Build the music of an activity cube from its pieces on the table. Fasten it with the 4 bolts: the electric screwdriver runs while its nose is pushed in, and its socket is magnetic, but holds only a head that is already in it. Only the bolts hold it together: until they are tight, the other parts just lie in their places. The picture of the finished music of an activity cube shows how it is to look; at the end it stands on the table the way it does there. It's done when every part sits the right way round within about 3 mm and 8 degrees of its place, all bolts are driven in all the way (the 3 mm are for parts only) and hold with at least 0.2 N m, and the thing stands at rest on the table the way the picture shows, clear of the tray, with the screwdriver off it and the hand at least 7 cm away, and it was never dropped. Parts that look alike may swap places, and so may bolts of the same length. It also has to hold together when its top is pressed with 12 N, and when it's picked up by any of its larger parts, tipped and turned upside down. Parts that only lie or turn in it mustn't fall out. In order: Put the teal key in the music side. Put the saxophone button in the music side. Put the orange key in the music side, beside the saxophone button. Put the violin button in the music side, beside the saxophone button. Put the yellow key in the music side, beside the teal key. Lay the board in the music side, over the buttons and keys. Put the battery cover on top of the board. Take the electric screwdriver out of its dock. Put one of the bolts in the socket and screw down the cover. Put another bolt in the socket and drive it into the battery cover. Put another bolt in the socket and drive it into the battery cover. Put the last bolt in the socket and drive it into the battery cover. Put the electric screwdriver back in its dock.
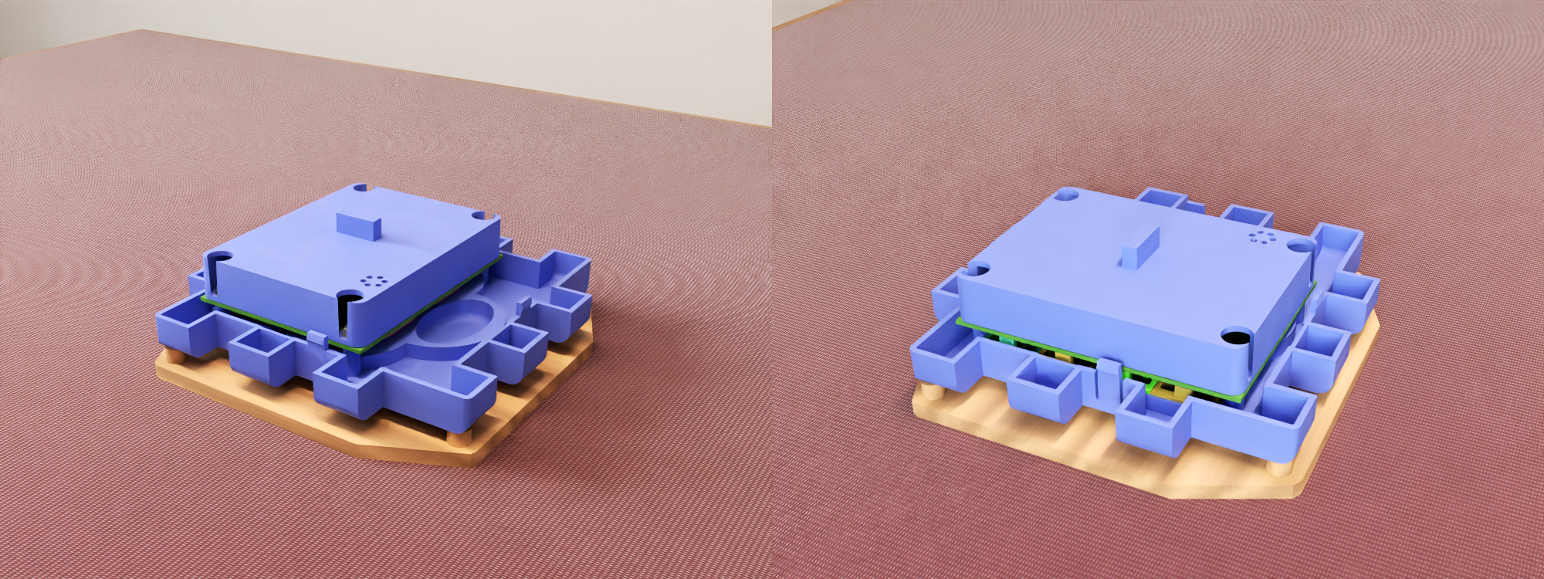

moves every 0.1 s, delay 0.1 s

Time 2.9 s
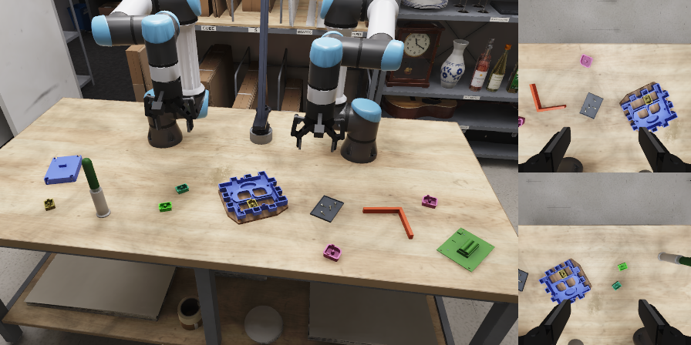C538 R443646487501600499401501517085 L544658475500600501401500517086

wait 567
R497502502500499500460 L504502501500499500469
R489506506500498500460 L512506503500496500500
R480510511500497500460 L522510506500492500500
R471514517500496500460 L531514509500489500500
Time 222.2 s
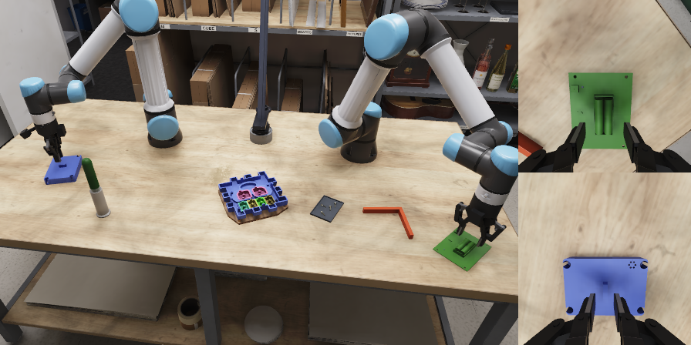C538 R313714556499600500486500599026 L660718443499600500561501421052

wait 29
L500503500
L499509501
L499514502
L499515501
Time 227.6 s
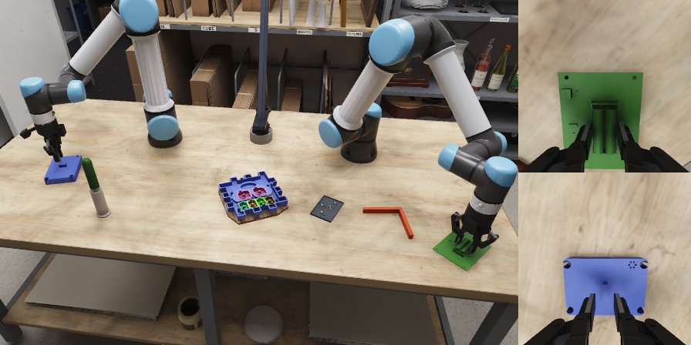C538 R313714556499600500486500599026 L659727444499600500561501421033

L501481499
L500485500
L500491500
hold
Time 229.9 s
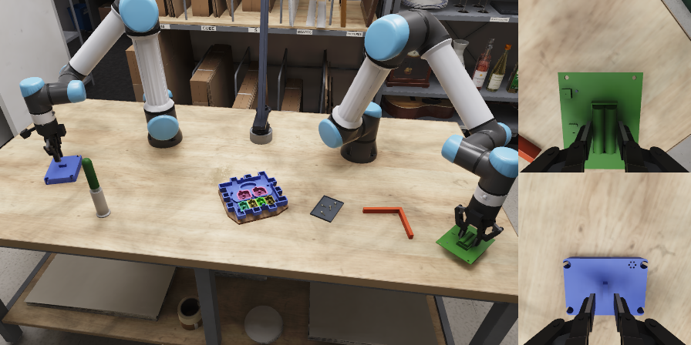C538 R313714556499600500486500599026 L660719443499600500561501421033

L497481500
L489473504500501500500
L479471509
L466479512500502500500
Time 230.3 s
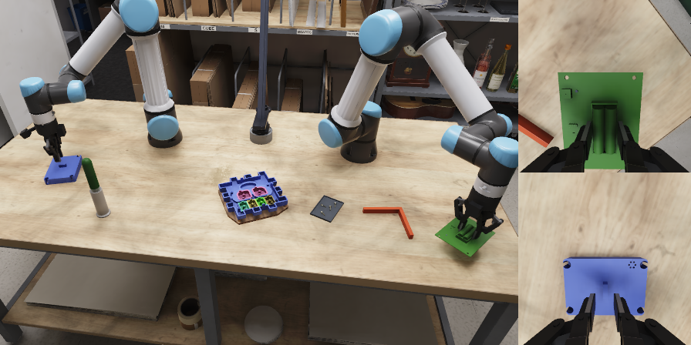C538 R313714556499600500486500599026 L656710445500600500560500420033

L457492515501503500500
L454499516501503500500
L452498516501503501500
L450500516500503501500
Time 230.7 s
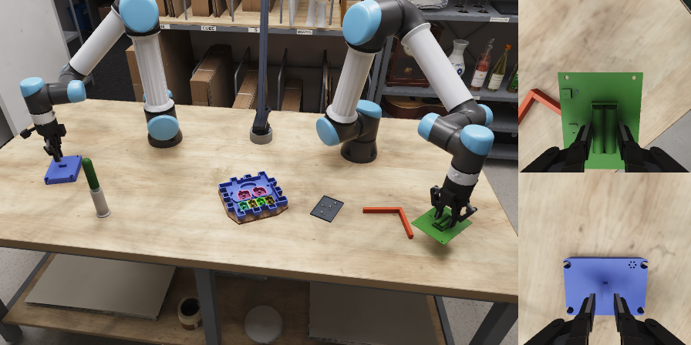C538 R313714556499600500486500599026 L638707452500600500557500418033

L449502516500504501500
L449502517501504500500
L449499518501503500500
L449498517500503501500
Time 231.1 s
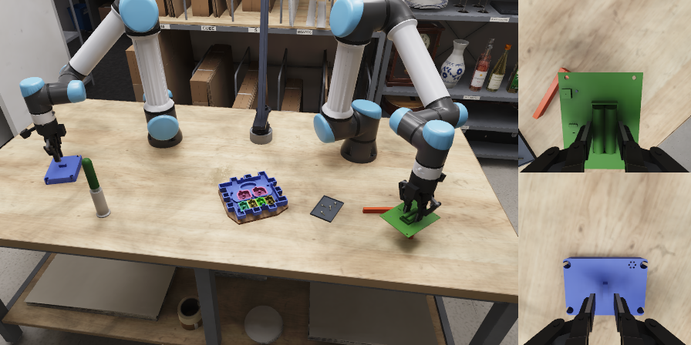C538 R313714556499600500486500599026 L616707460500600501553501415033

L451499515500503501500
L451501515500503501500
L452501515500503501500
L451500517500503501500
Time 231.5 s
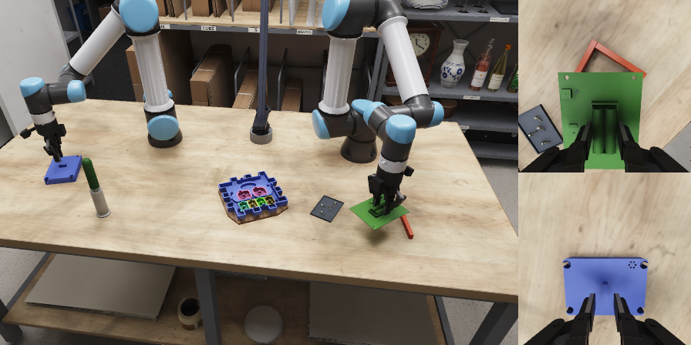C538 R313714556499600500486500599026 L595707467500600501549500413033

L451500519501503501500
L452501518500503501500
L453501516500503501500
L451501514500503501500
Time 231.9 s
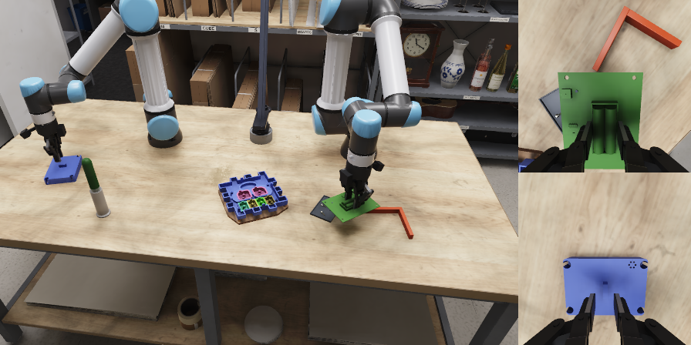C538 R313714556499600500486500599026 L574707476500600501545500411033

L448500513501503501500
L447500514501503501500
L449500514500503501500
L450500515500503502500
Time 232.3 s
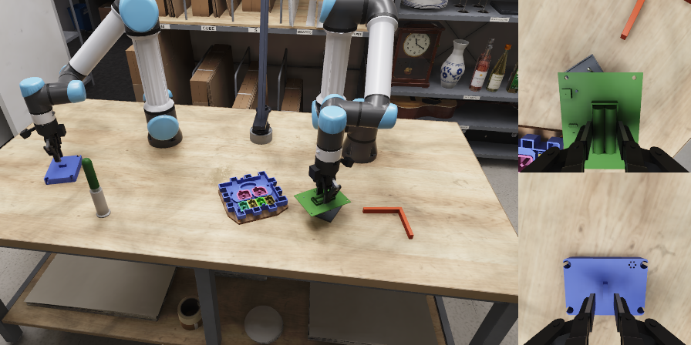C538 R313714556499600500486500599026 L552708483501600502541501409033

L450499516500503502500
L451499516500503501500
L454501515500504501500
L453501514500504501500
